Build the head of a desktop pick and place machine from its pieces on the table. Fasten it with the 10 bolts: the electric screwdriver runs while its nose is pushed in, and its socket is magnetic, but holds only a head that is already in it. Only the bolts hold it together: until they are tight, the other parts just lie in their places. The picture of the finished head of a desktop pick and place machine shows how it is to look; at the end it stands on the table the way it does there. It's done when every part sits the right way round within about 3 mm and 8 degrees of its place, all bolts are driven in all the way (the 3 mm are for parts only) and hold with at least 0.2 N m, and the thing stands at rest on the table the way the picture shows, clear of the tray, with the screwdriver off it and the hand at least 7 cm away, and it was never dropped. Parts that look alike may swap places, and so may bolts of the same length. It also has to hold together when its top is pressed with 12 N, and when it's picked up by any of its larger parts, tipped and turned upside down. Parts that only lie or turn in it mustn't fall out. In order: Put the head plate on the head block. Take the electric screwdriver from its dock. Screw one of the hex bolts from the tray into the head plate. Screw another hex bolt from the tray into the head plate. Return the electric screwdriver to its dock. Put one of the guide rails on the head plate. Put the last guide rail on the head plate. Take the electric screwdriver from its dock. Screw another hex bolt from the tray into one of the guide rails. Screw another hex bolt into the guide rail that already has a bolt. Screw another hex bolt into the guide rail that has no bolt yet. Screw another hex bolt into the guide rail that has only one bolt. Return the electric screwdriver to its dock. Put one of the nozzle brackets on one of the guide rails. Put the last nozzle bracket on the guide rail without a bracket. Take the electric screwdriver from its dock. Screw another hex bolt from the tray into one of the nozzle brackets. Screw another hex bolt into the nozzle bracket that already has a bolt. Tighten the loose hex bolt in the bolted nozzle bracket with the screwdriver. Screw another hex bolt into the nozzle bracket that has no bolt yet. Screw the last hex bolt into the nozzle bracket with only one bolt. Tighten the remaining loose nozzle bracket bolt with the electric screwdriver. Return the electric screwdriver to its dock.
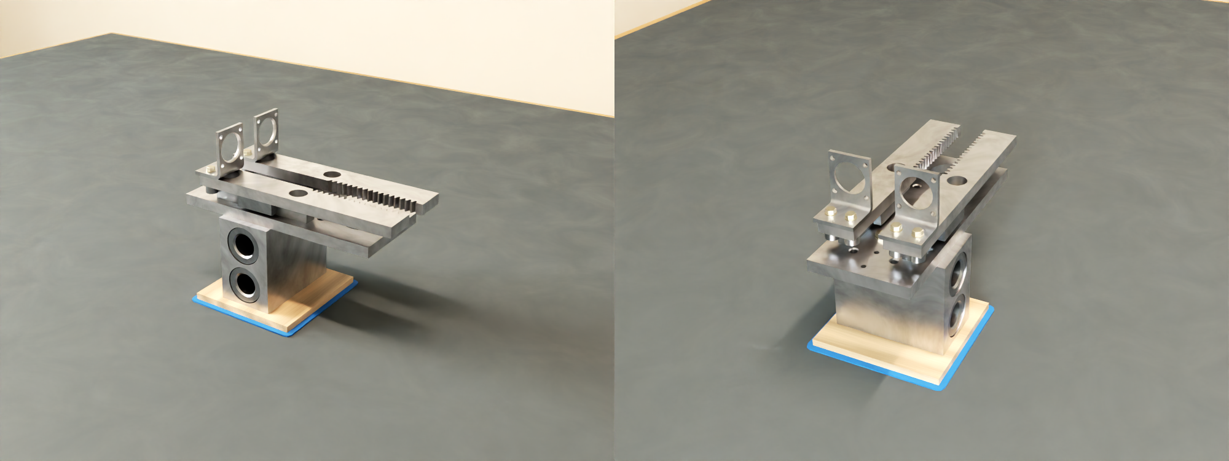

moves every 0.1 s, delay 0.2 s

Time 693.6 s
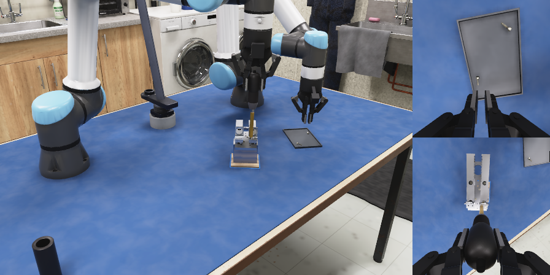C526 R534580498498600503600502494035 L592632558500600500400500507010

hold
hold
hold
hold
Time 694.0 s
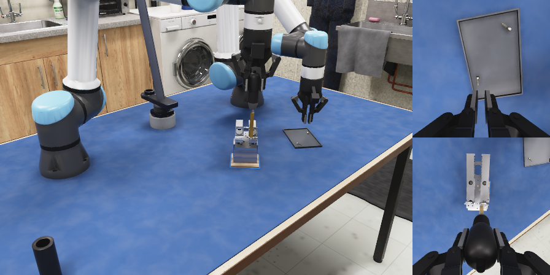C526 R535580498498600503600502494035 L592632558500600500400500507010

R500504500
hold
hold
hold
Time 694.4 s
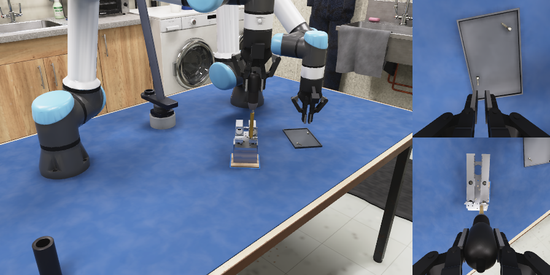C526 R535581498498600503600502494035 L592632558500600500400500507010

hold
hold
hold
hold
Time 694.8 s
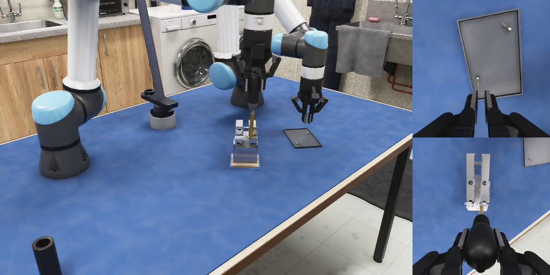C526 R535581498498600503600502494035 L592632558500600500400500507010

hold
hold
hold
hold
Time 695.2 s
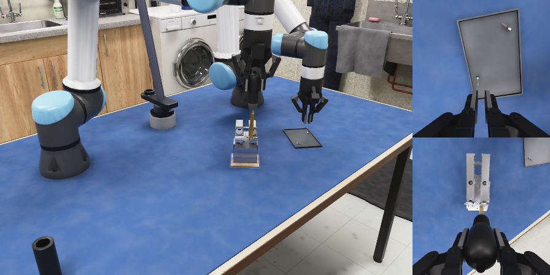C526 R535581498498600503600502494035 L592632558500600500400500507010

hold
hold
hold
R500503500
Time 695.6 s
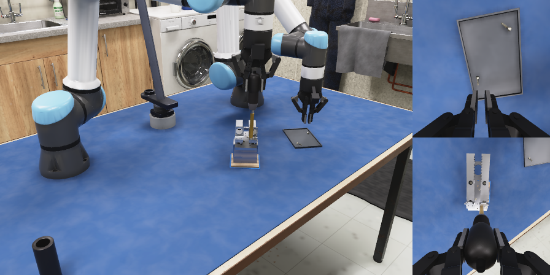C526 R535581498498600503600502494035 L592632558500600500400500507010

R500504500
R500505500
hold
hold
hold
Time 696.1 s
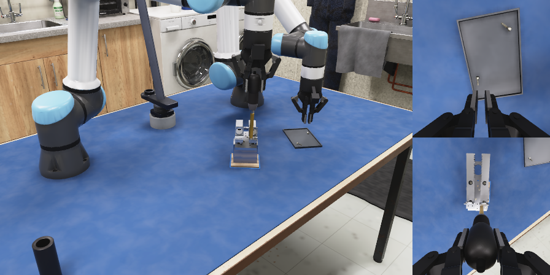C526 R535581498498600503600502494035 L592632558500600500400500507010

hold
hold
hold
hold
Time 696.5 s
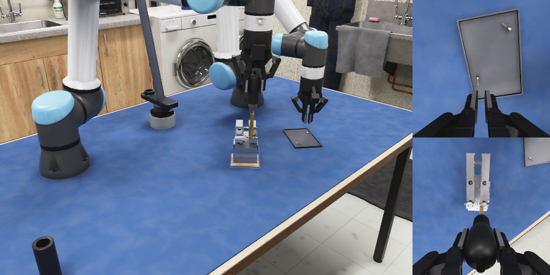C526 R535581498498600503600502494035 L592632558500600500400500507010

R500504501
R500505501
hold
hold
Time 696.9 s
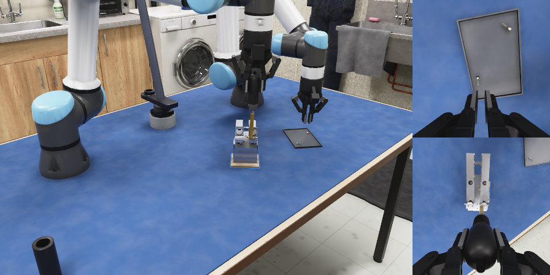C526 R535581498498600503600502494035 L592632558500600500400500507010

R499504500
R499505500
hold
hold
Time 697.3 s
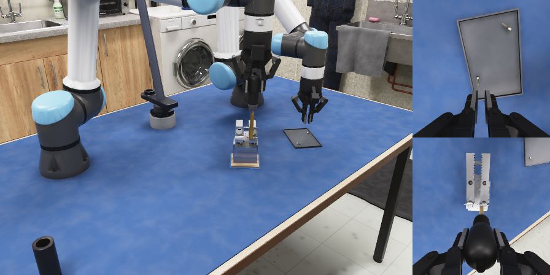C526 R534582498498600503600502494035 L592632558500600500400500507010

hold
R500505500
hold
hold
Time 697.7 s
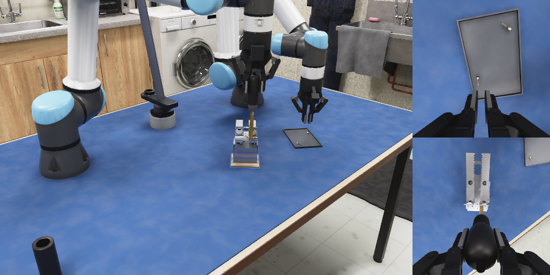C526 R534582498498600503600502494035 L592632558500600500400500507010

hold
hold
R500505501
hold
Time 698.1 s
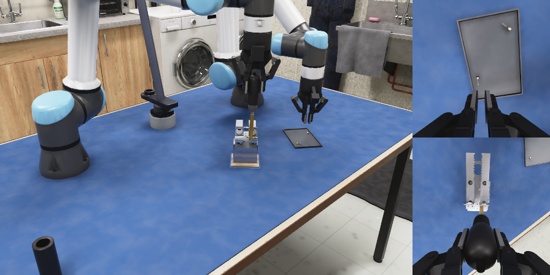C526 R534582498498600503600502494035 L592632558500600500400500507010

hold
hold
R500505500
hold
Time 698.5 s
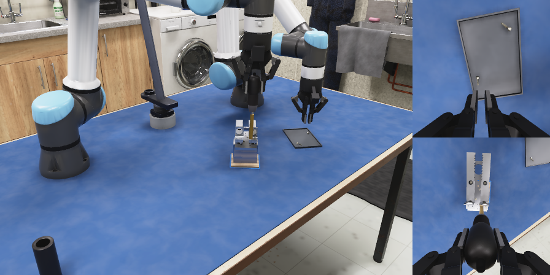C526 R534582498498600502600502495035 L592632558500600500400500507010

hold
hold
hold
hold
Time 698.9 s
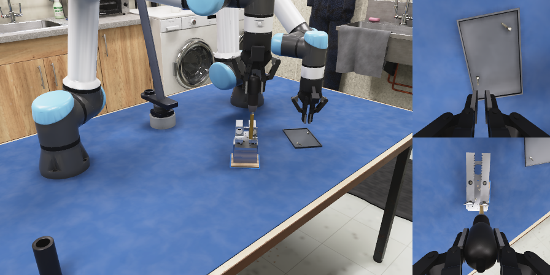C526 R534582498498600503600502494035 L592632558500600500400500507010

hold
hold
hold
hold
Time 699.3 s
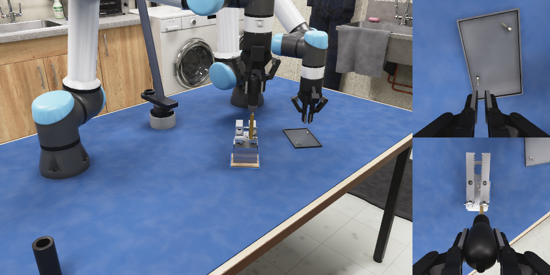C526 R534582498498600503600502494035 L592632558500600500400500507010

hold
hold
hold
hold
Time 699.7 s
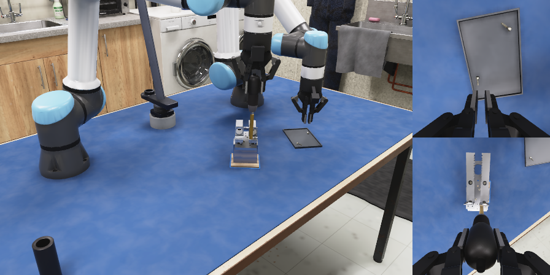C526 R534582498498600503600502494035 L592632558500600500400500507010

hold
hold
hold
hold
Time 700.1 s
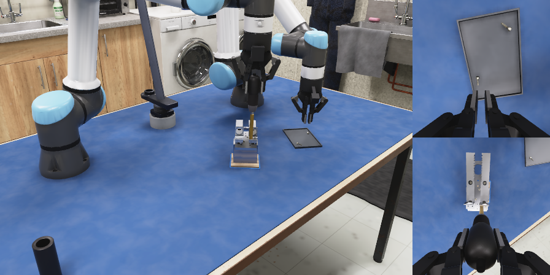C526 R534582498498600503600502494035 L592632558500600500400500507010

hold
hold
hold
hold
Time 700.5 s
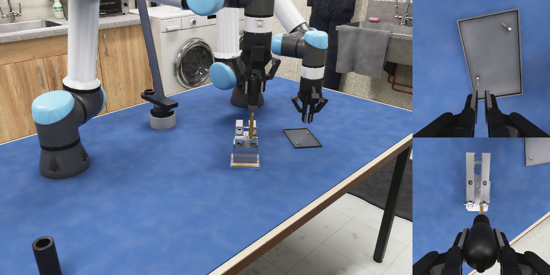C526 R534582498498600503600502494035 L592632558500600500400500507010

L499500499500502500500
L499500498500504500500
L499500497500508500500
L498500496500512500500
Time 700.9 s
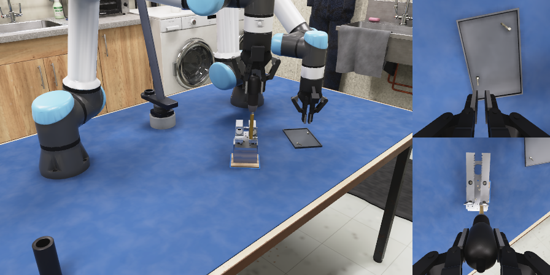C526 R534582498498600503600502494035 L592632557500600500400500509010

L497500494500515500500
L497500493500517501500
L497499493500518501500
L497499493500518500500
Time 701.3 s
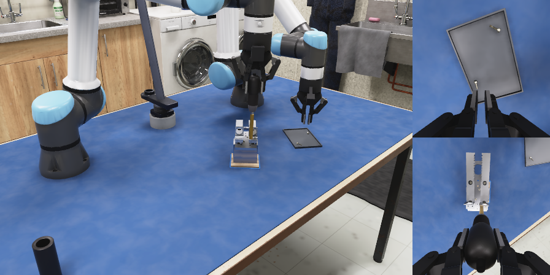C526 R534582498498600503600502494035 L591632555500600500404500529010

L497499493500519500500
L497499493500519500500
L497500493500518500500
L497500493500518500500
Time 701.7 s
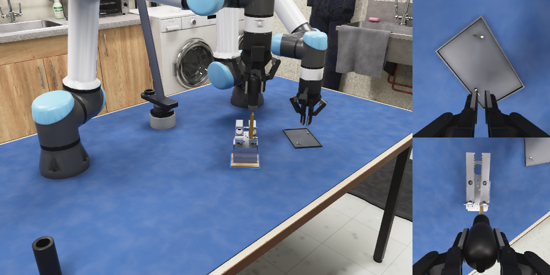C526 R534582498498600503600502494035 L590631552500600500416500554010

L497499493499518500500
L497499493499518500500
L497499493500518500500
L497499493500518500500
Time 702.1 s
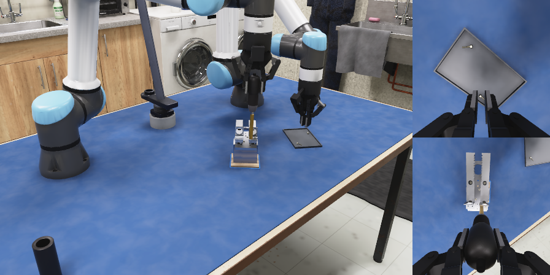C526 R534582498498600503600502494035 L588631549500600500434500575010

L497500493500519501500
L497500493500518501500
L496500493500518500500
L496499493500518500500
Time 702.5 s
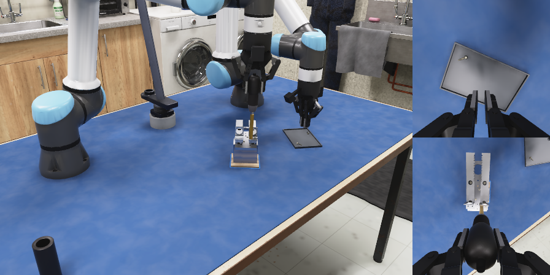C526 R534582498498600503600502494035 L587631546500600500458500591010

L497499493500518500500
L497500493500518500500
L497500493500518500500
L497499493500518500500
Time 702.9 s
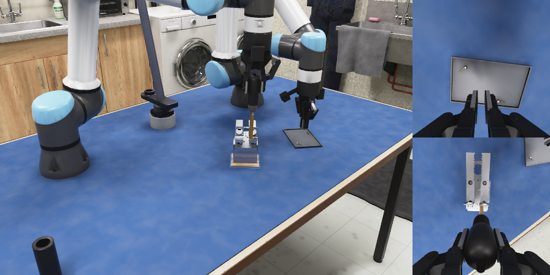C526 R534582498498600503600502494035 L585631543500600500485500599010

L497499493500518500500
L497500493500518500500
L497500493500518501500
L497499493500518501500
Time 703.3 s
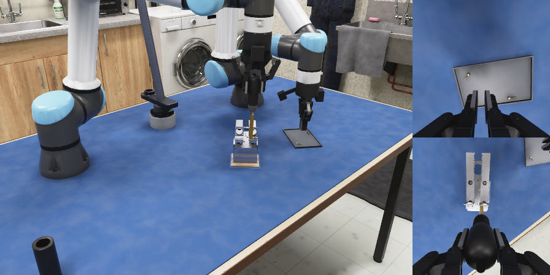C526 R534582498498600503600502494035 L584630540500600501513499599010

L497499493499518500500
L497499493499518500500
L497500493500518500500
L497501494500517500500
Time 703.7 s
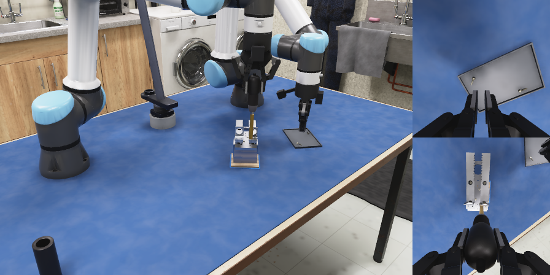C526 R534582498498600503600502494035 L583630537500600500540500592010

L498503495500515500500
L499505496500511500500
L499509497500507500500
L499512499
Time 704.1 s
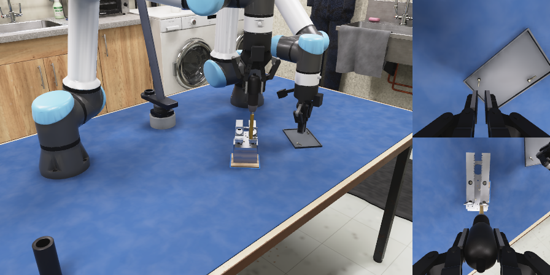C526 R534582498498600503600502494035 L582631534500600500561500579010

L499511500
L500508500
L500505500
hold
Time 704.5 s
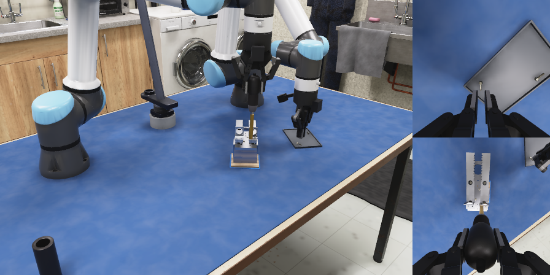C526 R534582498498600503600502494035 L581635534500600501564500577010

hold
hold
hold
hold
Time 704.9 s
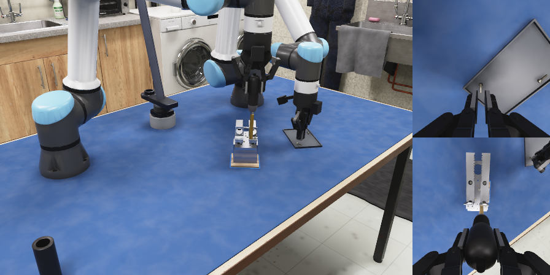C526 R534582498498600503600502494035 L581636534500600500564500577010

hold
hold
hold
hold
